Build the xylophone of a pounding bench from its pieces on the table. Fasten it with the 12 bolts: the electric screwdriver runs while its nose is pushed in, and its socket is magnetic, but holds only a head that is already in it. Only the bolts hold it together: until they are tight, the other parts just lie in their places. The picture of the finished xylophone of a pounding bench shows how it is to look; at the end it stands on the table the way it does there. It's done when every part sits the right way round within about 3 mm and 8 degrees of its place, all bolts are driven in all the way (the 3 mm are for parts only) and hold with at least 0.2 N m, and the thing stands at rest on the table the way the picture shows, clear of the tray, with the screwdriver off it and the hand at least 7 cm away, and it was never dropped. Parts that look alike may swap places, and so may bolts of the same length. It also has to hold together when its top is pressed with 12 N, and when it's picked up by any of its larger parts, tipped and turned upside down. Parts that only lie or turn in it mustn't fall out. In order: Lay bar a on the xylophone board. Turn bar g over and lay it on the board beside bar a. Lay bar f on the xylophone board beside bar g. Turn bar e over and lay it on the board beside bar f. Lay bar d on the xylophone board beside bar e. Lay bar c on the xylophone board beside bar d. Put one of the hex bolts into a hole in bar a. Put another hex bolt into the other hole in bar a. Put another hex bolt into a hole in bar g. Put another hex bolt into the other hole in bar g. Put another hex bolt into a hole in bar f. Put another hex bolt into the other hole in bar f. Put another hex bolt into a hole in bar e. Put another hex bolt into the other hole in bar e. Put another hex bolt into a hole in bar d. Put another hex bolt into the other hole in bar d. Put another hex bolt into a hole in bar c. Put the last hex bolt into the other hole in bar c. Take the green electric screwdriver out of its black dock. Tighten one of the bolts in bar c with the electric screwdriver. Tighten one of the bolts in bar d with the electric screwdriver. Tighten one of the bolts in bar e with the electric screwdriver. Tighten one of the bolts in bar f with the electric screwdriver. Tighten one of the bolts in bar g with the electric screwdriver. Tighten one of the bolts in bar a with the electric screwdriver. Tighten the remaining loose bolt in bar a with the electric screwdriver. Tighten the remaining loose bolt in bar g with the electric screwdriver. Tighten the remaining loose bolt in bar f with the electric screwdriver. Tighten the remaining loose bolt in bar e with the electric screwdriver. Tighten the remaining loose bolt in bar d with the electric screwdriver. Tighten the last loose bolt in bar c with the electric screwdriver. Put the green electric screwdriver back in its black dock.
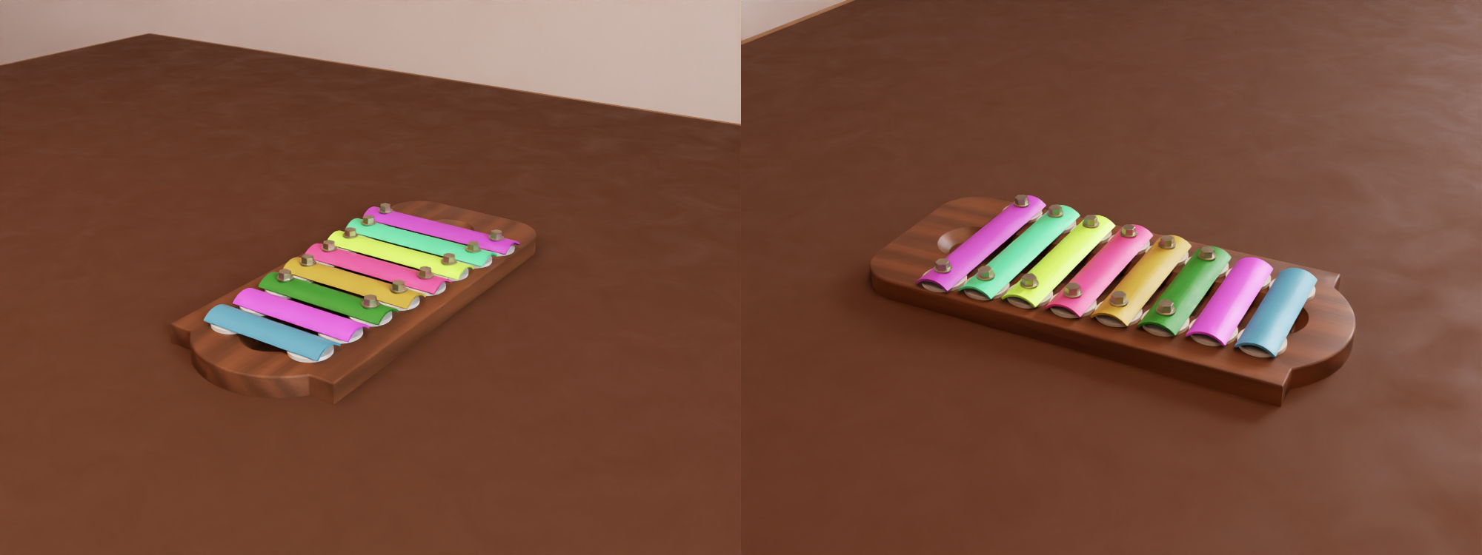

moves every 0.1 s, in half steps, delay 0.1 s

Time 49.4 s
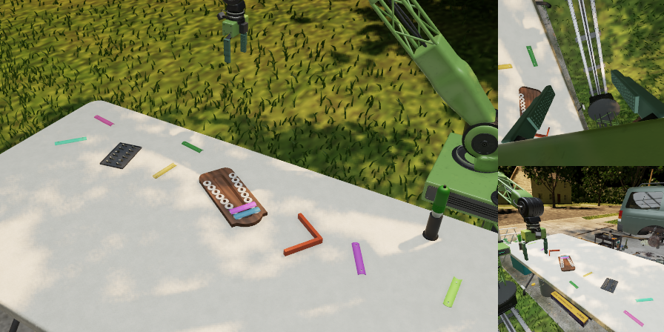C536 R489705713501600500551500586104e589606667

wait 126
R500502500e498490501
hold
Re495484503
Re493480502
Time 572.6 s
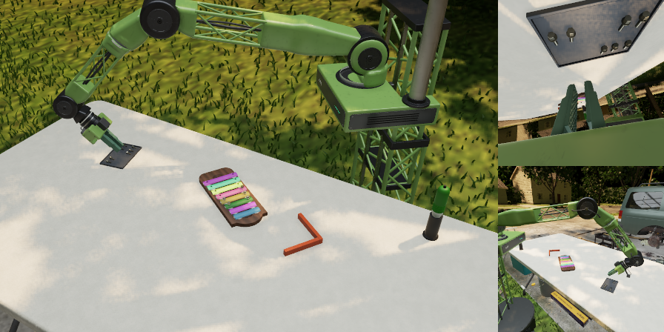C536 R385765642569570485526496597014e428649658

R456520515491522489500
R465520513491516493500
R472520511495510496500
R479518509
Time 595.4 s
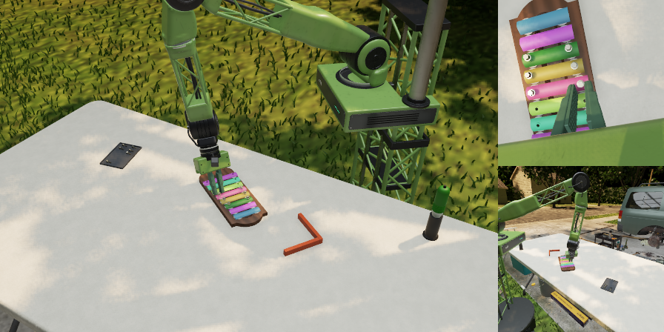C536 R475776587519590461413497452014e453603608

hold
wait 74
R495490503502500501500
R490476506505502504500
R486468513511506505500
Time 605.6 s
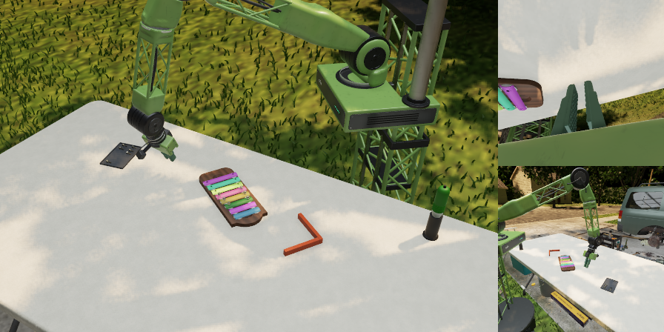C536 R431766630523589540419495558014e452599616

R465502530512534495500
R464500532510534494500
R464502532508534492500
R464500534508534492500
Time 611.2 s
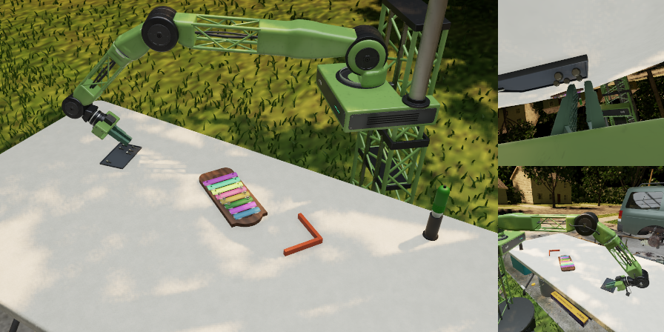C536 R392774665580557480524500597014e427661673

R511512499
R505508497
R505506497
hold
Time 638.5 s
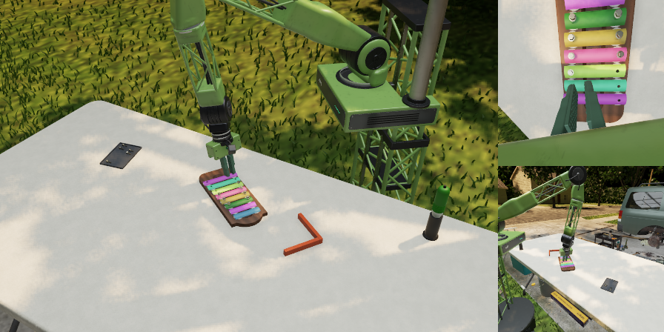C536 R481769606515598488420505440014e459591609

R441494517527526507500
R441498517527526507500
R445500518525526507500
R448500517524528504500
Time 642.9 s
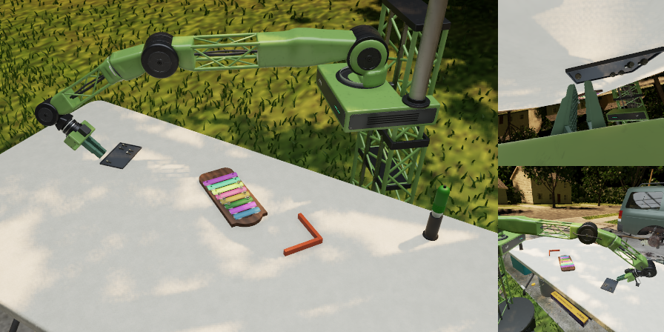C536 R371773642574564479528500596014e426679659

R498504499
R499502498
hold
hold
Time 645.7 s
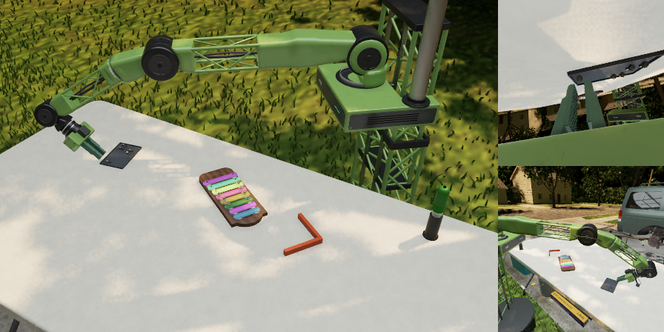C536 R371774642574564479528500596014e426681659

R518508495500496500500
R516512494
R510512494
R507506496
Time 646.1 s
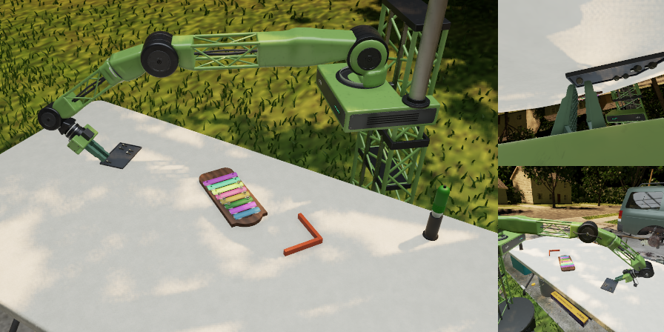C536 R374776640575564480526500597014e426677657

R503506497
hold
R500504500
hold
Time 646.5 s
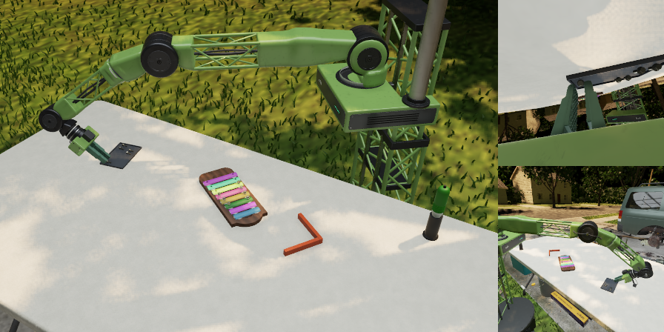C536 R375777640575564480526500597014e426677657

hold
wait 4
R500500500500500500486
hold
hold
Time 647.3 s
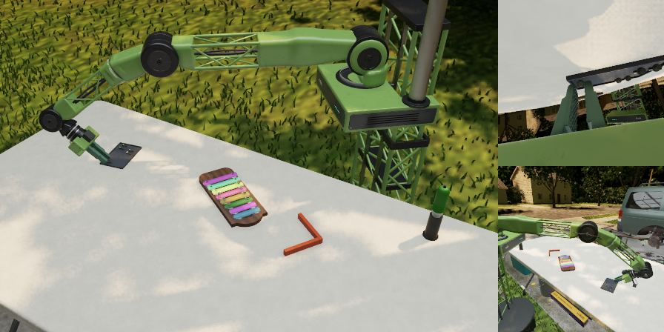C536 R375777640574564480526500597009e426677657

hold
hold
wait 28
R502498501
R506486500502498501500
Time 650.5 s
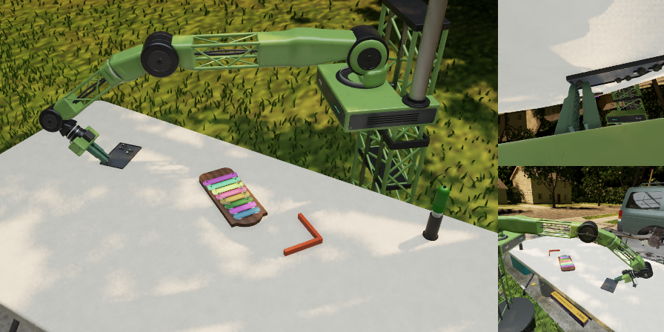C536 R375777640574564480526500597008e426677657

R511472499505496504500
R519468493510488509500
R530476490513480512500
R537484485517474513500
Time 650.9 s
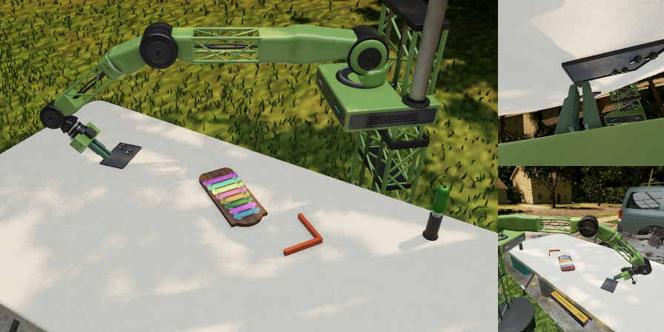C536 R378772639573568488520496598008e427661652

R541488486517470513500
R542492485515468514500
R542496485513466514500
R542496485511464513500
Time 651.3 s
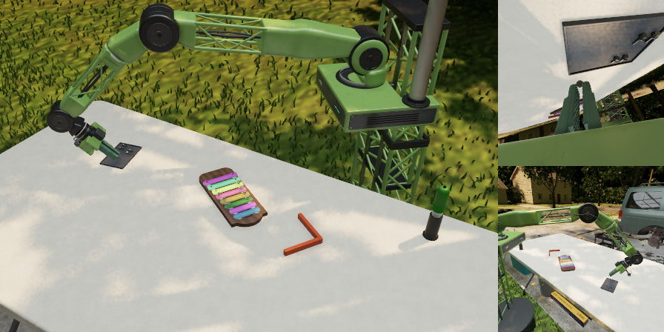C536 R387770636565575512499486599008e431643639

R542494485509464513500
R541496486507464512500
R540502484505464512500
R538502483504464509500
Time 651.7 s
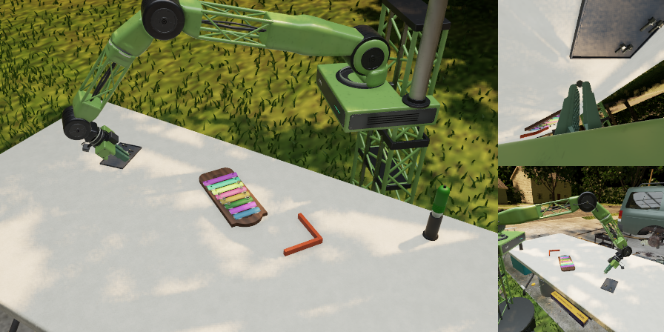C536 R396770633552579533474479594008e437629627

R538496483502464509500
R538494483500464508500
R538498483498464506500
R536498481496464505500
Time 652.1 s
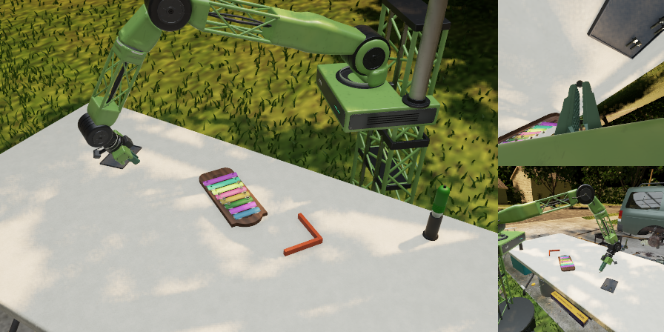C536 R404769630535582545450475583008e443619617

R536498481495464505500
R538498482493464504500
R538500483493464502500
R536498483491466502500
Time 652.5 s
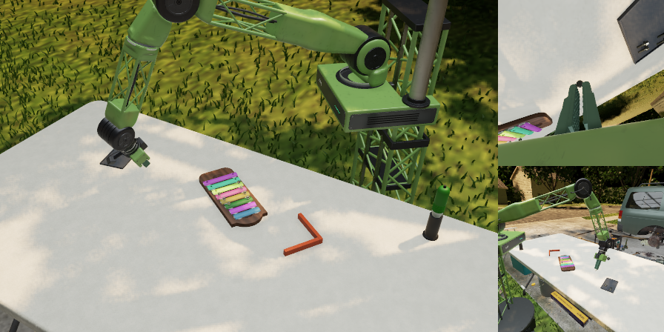C536 R412769626519585550430477567008e449610610

R538498482489466501500
R539498480487466501500
R539496478486466498500
R539498480486466498500
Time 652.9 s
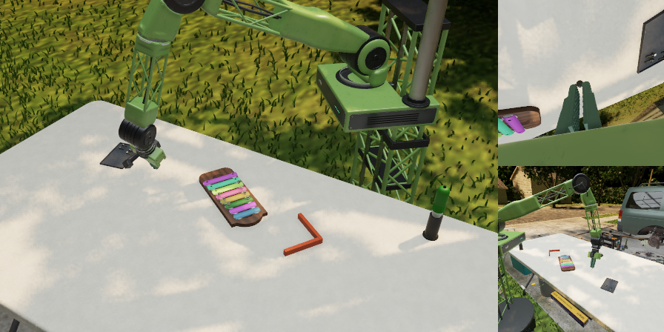C536 R420769621505589546414481548008e454602606

R539500480484466498500
R541500480483468495500
R543500481481468495500
R541500480479470494500
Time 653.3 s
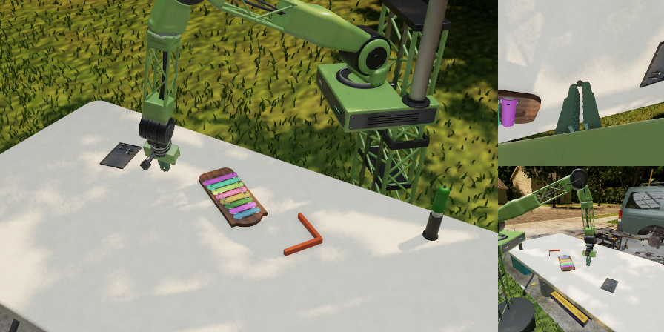C536 R429769616497594535404487526008e458596605

R543500481479470494500
R543502481479470494500
R541500478477472494500
R542498476475474491500
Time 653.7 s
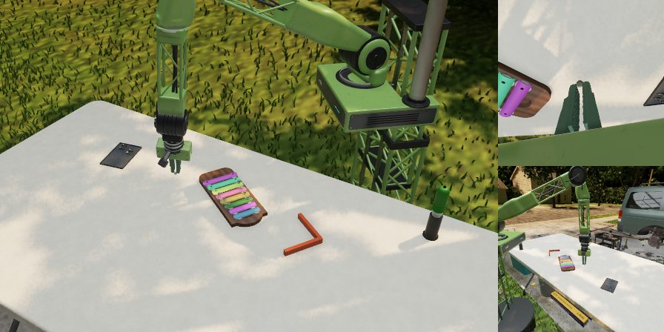C536 R438770611494598518400493504008e460592607

R544498477475474491500
R544500477475474491500
R544500477474474489500
R550502478474476489500
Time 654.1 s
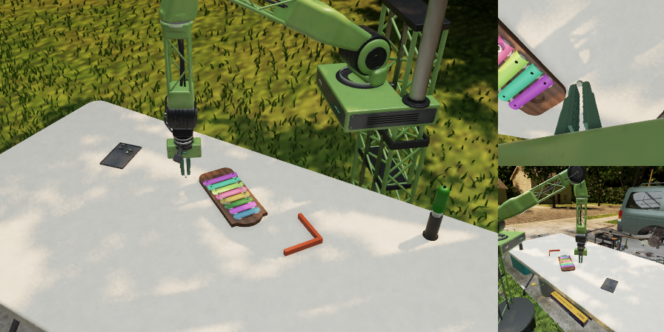C536 R447769605499600499401499484008e459589611

R551502481473476486500
R551502481473476486500
R549502480473478486500
R545504479475480487500
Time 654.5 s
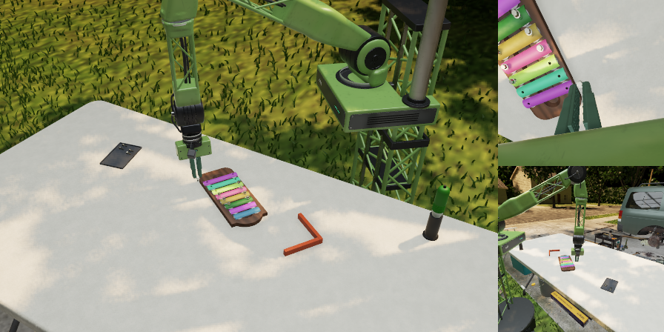C536 R457769600509598482405502468008e458590614

R540504482477482485500
R531504484480484488500
R522504487484488491500
R519506491491494495500
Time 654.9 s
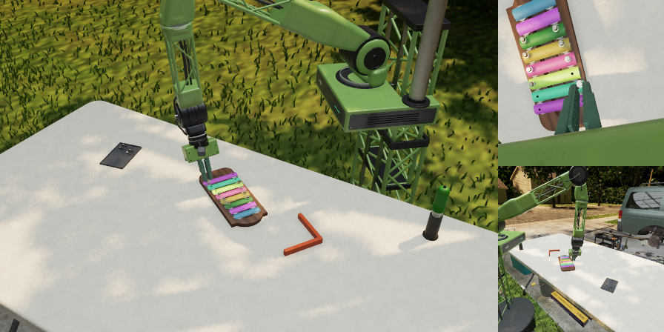C536 R467770595522592467412504453008e453596618

R517506492
R515504492
R510502494
R507502498
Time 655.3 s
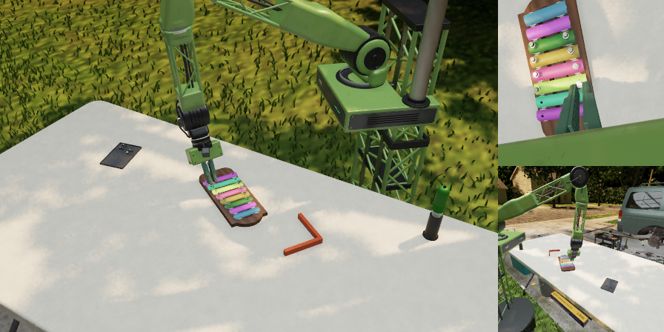C536 R471771593524590465413504451008e453597616

R504502499
R502502499
hold
hold
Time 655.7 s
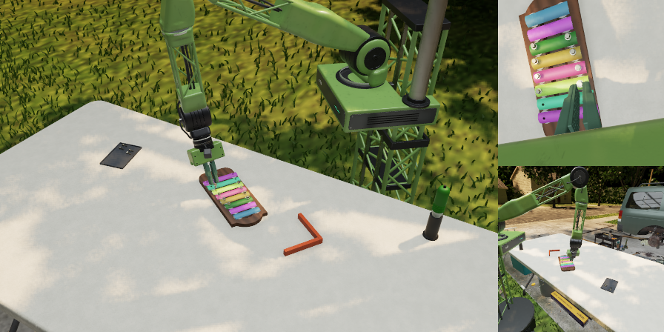C536 R471771593524590465413504451008e453597615

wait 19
R502502501
R502506501
R500508500
R500510500
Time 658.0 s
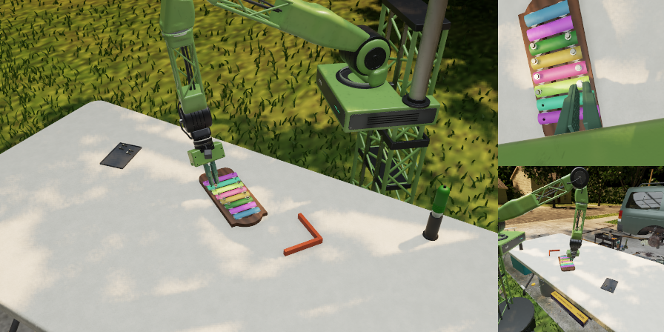C536 R472772593524590465413504451008e453598615

R502510501
R502508501
R500506500
R499504502
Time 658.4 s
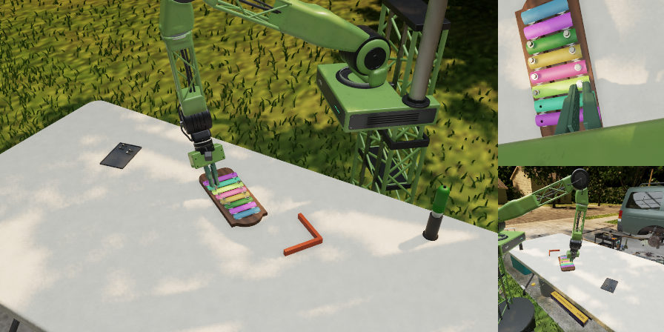C536 R472774593524590465413504451008e452600615

R497504503
R498502501
R499500498
R499500496
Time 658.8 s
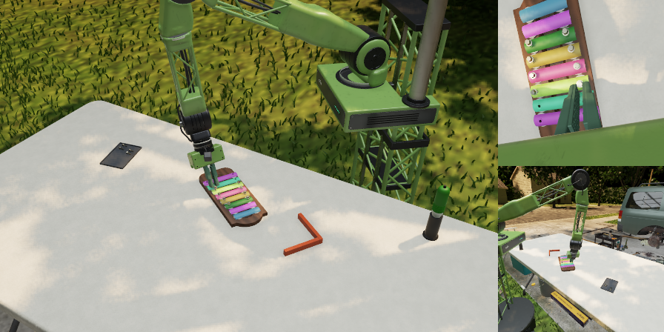C536 R471774593524590465413504451008e452601615

R501500496
R504500499
hold
R501500502
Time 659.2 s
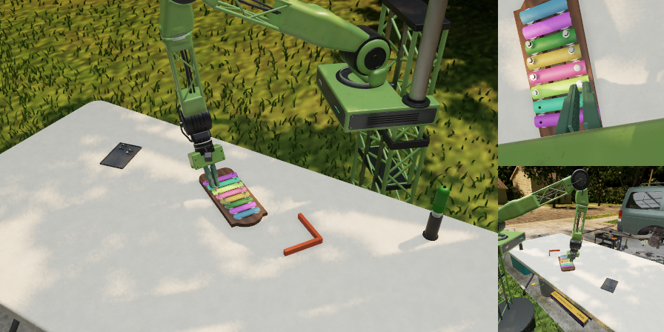C536 R472774593524590465413504451008e452601614

R499500504
hold
R498500501
R498500499
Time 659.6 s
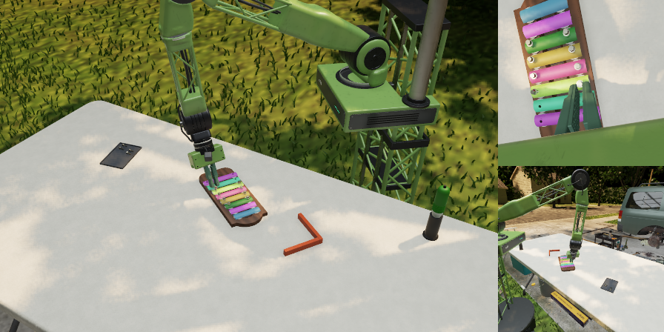C536 R472774593524590465413504451008e452601615

R501500498
R501502498
hold
R500504500
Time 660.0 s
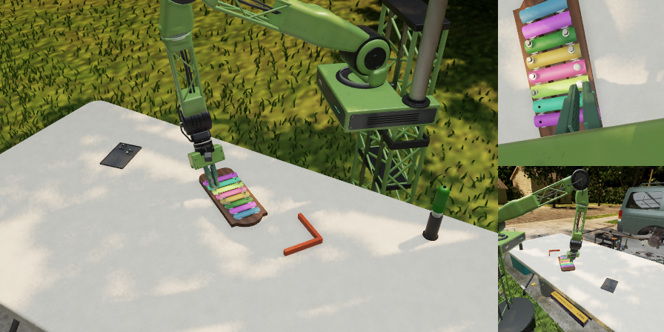C536 R472775593524590465413504451008e452601614

R501506502
R499506502
R498506499
R501504498
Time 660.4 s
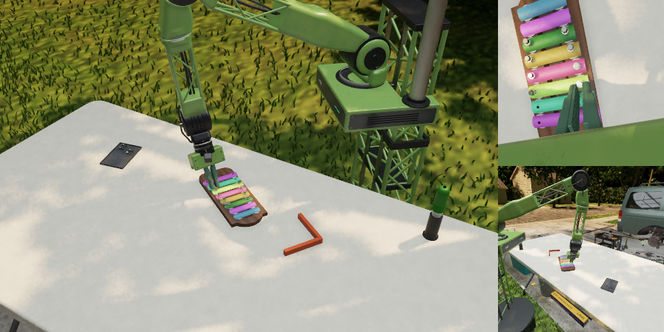C536 R472776593524590465413504452008e451602615

hold
hold
hold
hold
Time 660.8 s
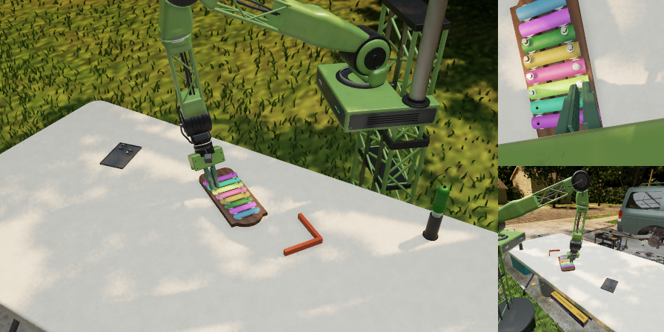C536 R472776593524590465413504451008e451602614

hold
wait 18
R500502500500500500515
R500502500500500500506
hold
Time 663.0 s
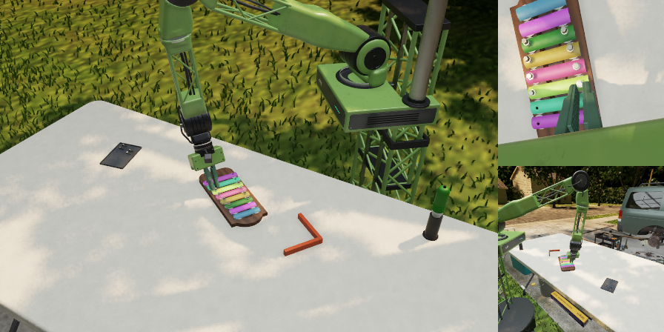C536 R472776593524590465413504451013e451603614

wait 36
R500498500
R497488503502500501500
R493476509504502501500
R484470514511508505500
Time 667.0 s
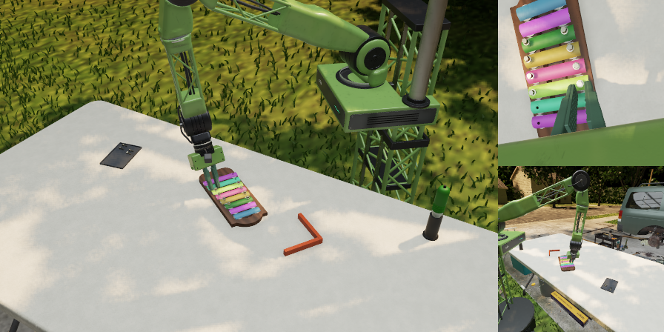C536 R471774594523591465413504452014e452599615

R473472522520514510500
R466476526525518513500
R460482531527520514500
R458490530526522511500
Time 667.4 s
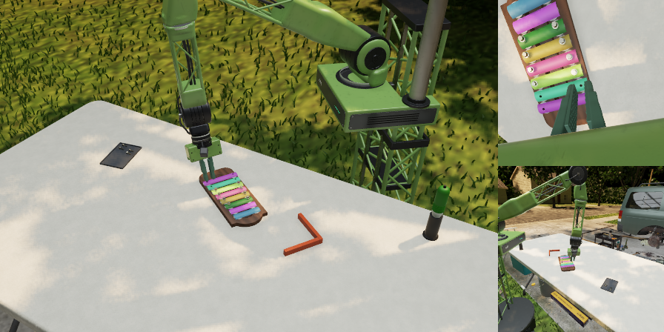C536 R465769599513597478407504463014e458590614

R458496532526524509500
R455498535528524510500
R453498537528524510500
R453498535526524509500
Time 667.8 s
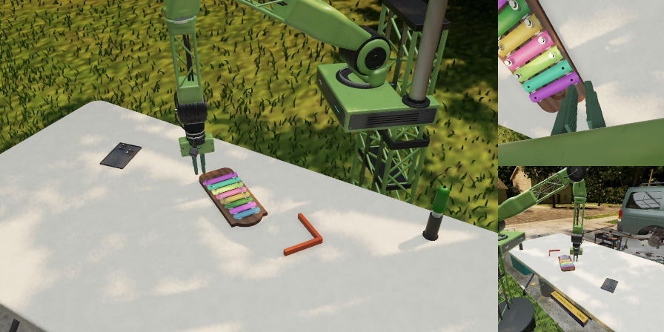C536 R455767607504600496402503481014e460587612

R455498533525524507500
R457500534525526507500
R455502533524526504500
R454502531524528504500
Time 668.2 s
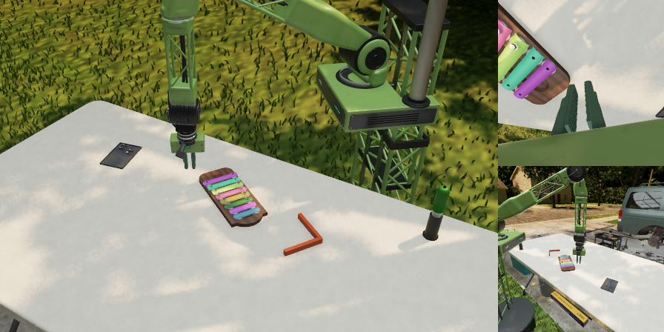C536 R446767616500599514400499500014e459589612

R456500531524528504500
R455498533524528504500
R455496535522530504500
R457498536520532503500
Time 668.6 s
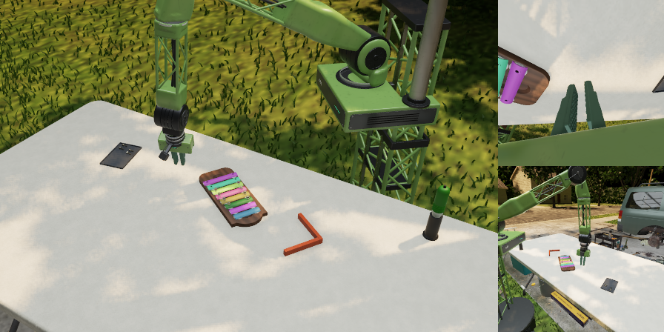C536 R436767623502595531403495522014e457593612

R459500534520532503500
R460502532518532503500
R458500532516532500500
R459500534515532500500
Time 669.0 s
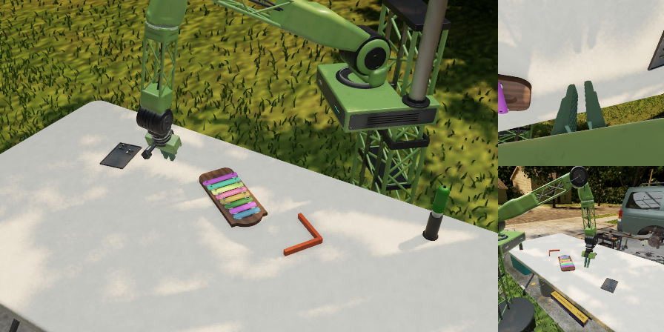C536 R428766631510590542411489545014e453598616

R462500533515534500500
R462500531513534497500
R461502529511534497500
R462502531509534496500
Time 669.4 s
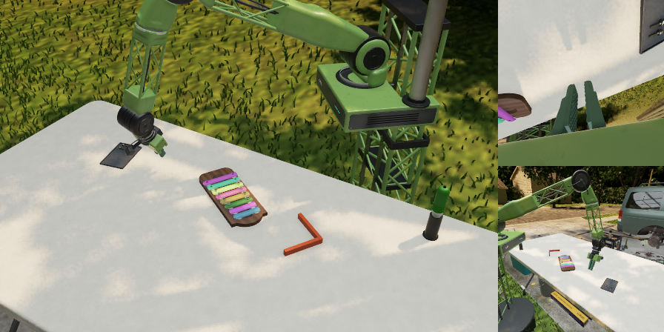C536 R420766638522586547423485563014e449603620

R465502530509534496500
R463502529507536496500
R463500527505536495500
R464500532504534495500
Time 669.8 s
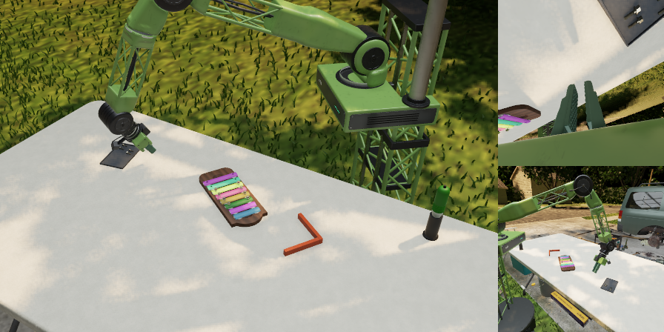C536 R412766645539582543445483582014e441614631

R464500532504534493500
R462502531502536492500
R460504526500536492500
R461502527498536491500
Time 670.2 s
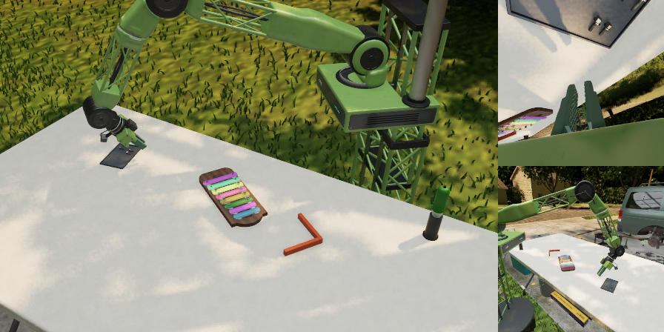C536 R404766652553578532469483593014e436623642

R461500529496534491500
R460500531495534488500
R458500530493534488500
R458502530491534489500
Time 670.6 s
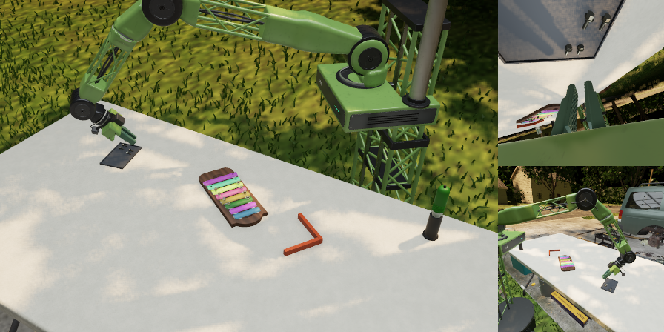C536 R395766658566574514494488599014e431635656

R460502532489532489500
R462508531487530488500
R463518527487528488500
R469518521490522491500
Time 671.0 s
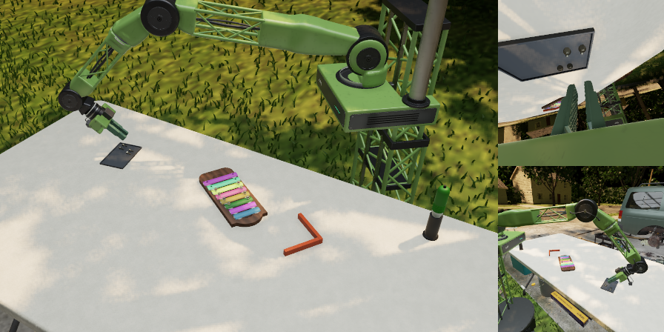C536 R386767665573568490517496599014e428651670

R477518516492514492500
R485516510495508495500
R489518511
R492514508
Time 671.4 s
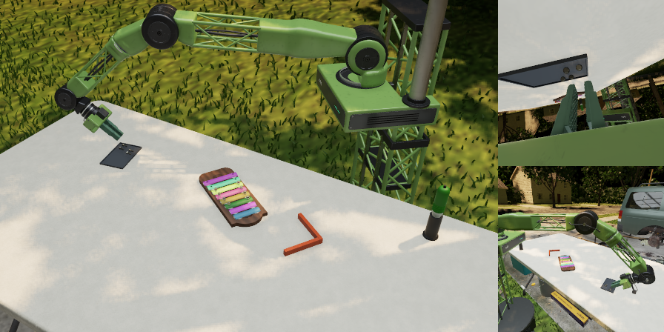C536 R382771668575564480526500597014e427662675

R493512502
R494510500
R498506501
R498504501
